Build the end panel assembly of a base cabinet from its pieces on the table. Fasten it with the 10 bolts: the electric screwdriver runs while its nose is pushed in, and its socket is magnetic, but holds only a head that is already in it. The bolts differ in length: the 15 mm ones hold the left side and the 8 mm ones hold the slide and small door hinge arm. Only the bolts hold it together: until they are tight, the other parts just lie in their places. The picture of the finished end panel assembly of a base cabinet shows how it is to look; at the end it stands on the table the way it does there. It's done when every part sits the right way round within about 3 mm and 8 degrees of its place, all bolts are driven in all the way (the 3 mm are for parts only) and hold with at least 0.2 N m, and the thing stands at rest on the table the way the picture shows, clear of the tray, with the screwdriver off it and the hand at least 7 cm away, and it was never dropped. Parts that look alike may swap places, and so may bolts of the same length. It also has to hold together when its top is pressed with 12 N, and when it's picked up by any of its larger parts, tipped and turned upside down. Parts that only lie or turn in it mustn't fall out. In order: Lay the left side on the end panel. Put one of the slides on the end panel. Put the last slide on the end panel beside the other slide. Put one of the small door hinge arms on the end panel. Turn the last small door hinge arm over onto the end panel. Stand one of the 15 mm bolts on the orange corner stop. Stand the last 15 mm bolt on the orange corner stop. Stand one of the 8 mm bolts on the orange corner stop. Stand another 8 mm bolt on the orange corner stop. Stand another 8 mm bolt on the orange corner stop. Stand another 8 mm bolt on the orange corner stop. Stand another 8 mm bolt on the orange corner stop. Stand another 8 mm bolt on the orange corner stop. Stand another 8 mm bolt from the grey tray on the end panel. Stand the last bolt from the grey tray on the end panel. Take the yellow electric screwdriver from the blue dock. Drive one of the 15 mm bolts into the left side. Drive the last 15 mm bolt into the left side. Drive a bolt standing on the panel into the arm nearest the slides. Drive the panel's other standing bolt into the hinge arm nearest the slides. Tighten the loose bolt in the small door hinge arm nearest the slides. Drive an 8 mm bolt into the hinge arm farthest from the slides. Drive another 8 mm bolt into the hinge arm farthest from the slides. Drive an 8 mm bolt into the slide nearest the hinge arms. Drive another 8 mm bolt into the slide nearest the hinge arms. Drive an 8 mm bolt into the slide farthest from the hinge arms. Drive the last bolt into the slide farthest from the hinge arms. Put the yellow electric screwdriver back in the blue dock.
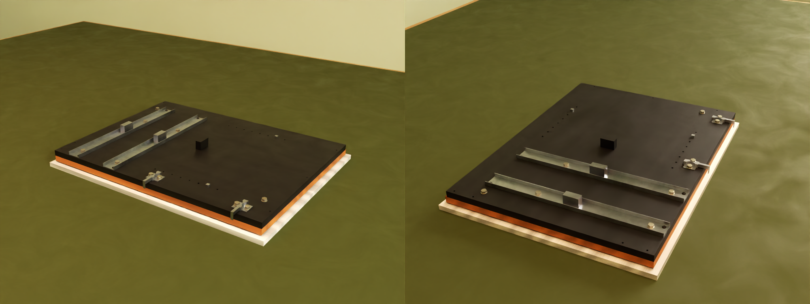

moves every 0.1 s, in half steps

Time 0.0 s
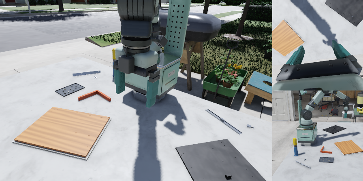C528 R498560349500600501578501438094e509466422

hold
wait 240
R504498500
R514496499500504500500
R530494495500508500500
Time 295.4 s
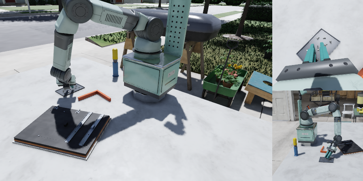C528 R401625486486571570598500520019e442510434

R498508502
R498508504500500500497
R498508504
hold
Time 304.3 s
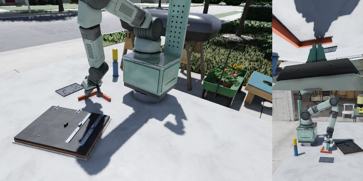C528 R433623463458580543429501430006e461497420

hold
R500504500
hold
R500502500
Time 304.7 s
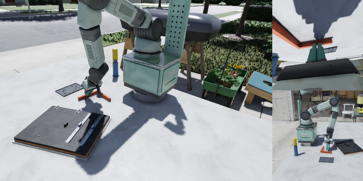C528 R433624463458580543429501430006e461497420

R500502500
hold
R500500500
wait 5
R500500500500500500507
hold
hold
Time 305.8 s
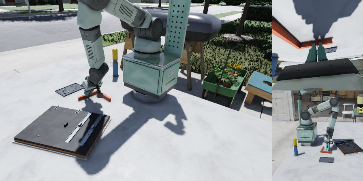C528 R433624463458580543429501430013e460497420

hold
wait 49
R500498500
R500496500
R500490500
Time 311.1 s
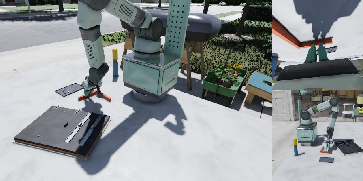C528 R433623463458580543429501430013e461497420

R500482500
R500474502498500498500
R496470506492500496500
R488468507482502493500
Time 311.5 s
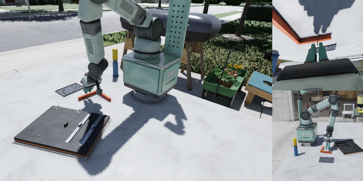C528 R432618463459582541429500430013e462491423

R482472509471502487500
R473480513465498480506
R461486516463492474500
R453488522469482469500
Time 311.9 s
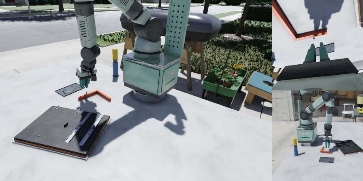C528 R428614465469592523429493430017e453478449

R453488526480470465500
R453490528488458463500
R449492526494450464500
R447496526498446462500
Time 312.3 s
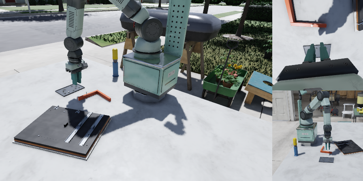C528 R416611471495600504452501412019e448477464

R451502526500446462500
R453504528500446462500
R459506524500444462500
R461508522500444462500
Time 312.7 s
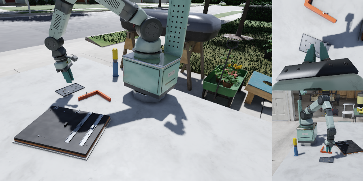C528 R405612477521597507493508401019e439488467

R461510522500446460500
R461512520500450462500
R461514516499456466500
R465516516501464470500
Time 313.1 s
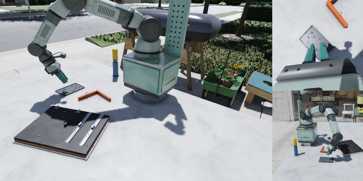C528 R397614481543588519532504405019e430506469

R475520513503472476500
R484526507503482484500
R492530502500490492500
R496534500
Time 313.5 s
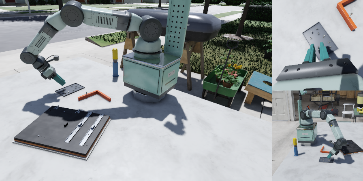C528 R393620483551582527547500412019e426520469

R500530500
R500526500
R500518500
R500512500
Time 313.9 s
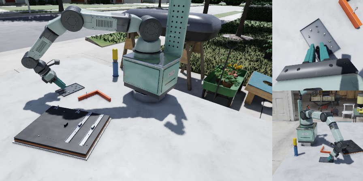C528 R393625483551582527547500412019e426525469

hold
hold
hold
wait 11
R500500500500500500497
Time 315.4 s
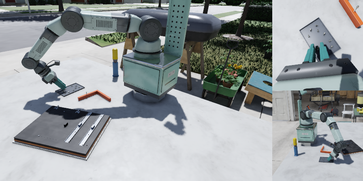C528 R393626484551582527547500412019e426525469

hold
R500500500500500500497
hold
R500500500500500500497
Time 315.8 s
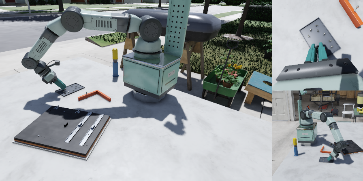C528 R393626484551582527547500412013e426525469

hold
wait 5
R500502500
R500504500
R500506502500502498500
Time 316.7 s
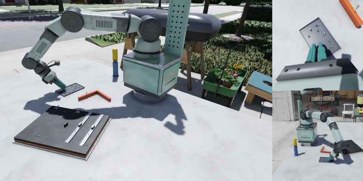C528 R393626484551582527547500412010e426526469

R500508502
R500508500502502500500
R500504500
R500502500
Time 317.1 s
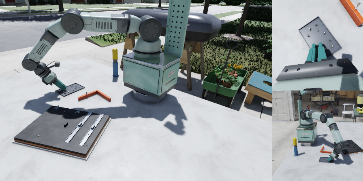C528 R393627484552581527546500411010e425528469

R500504500
R500504500
R500504500
hold
R500500500
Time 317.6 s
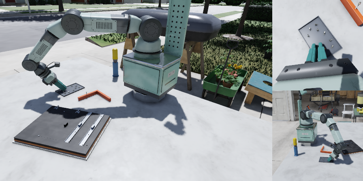C528 R393628484552581527546500411010e425528469

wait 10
R500500500500500500497
hold
hold
hold
hold
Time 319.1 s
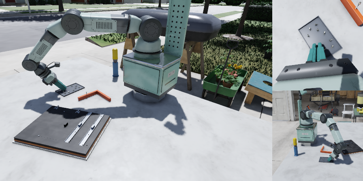C528 R393628484552581527546500411007e425528469

R500500500500500500497
hold
hold
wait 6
R500496500
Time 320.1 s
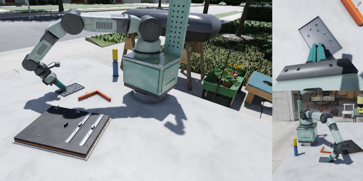C528 R393628484552581527546500411006e425528469

R500490500
R500480500
R498466498
R500456496500504504500
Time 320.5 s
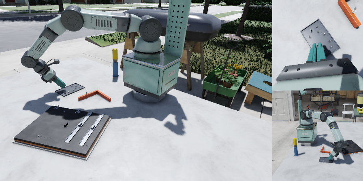C528 R393622483552581527545500411006e426524469

R508454492502512510500
R517456489503520516500
R523466485505530524500
R527480483505538530500
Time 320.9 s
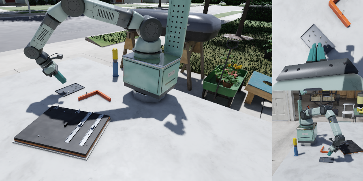C528 R396614481543588521528509404006e430509467

R531486477505544534500
R533490473502548536500
R535492474500552538500
R535494474498554538500
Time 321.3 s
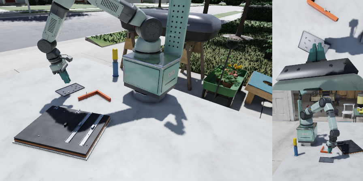C528 R404612475523597510489513401006e437492464

R537494472496554536500
R539496470494556538500
R539498472492554538500
R539500474490552536500
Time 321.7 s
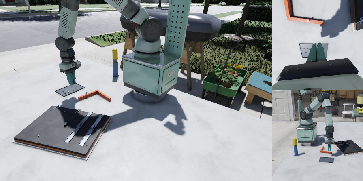C528 R411612470501600502452502412006e446480464

R539502476490550536500
R539506476494546536500
R535506476506534536500
R531506475520522535500e505514434
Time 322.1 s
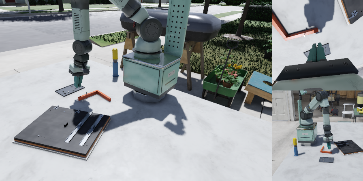C528 R420613464472596507428483433006e448476468

R531506477537512532500
R529506481547504528500e535542339
R523506481551500524500
R521508483549498518500e552562358
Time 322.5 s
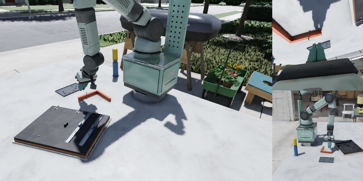C528 R426614460455581538428492431006e454484438

R515510487539498514500
R510516490530500509500
R504524496516500507500
R502528500508500504500
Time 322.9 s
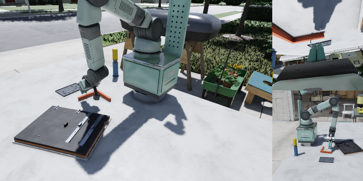C528 R428618459450569551428500430006e460495421

R500528500
R500522498
R500514500
R500508500
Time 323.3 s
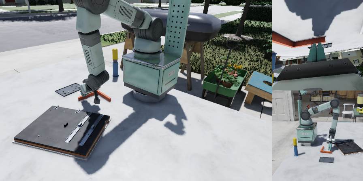C528 R428622459449569552428500430006e459501419

R500504500
hold
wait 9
R498502500
R496504500
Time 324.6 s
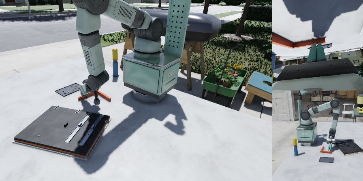C528 R428623459449569552428500430006e459502419

R498506500500498500500
hold
R500502500
R500502500
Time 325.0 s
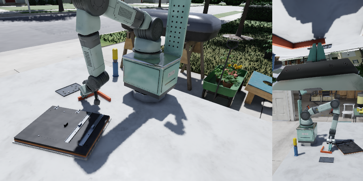C528 R428624459449569552429500429006e459503419

R500502500
R500502500
R500502500
R500500500
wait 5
R500500500500500500507
hold
hold
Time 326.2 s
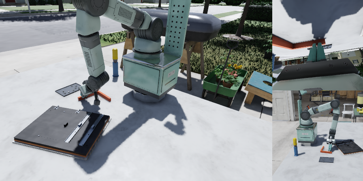C528 R428624459449569552429500429011e459503418

hold
hold
hold
hold
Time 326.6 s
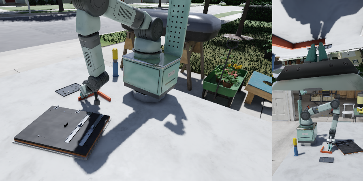C528 R428624459449569552429500429013e459503418

hold
hold
hold
hold
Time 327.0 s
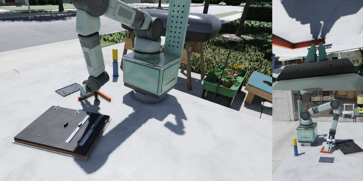C528 R428624459449569552429500429013e459503418

hold
hold
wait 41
R500498500
R500496500
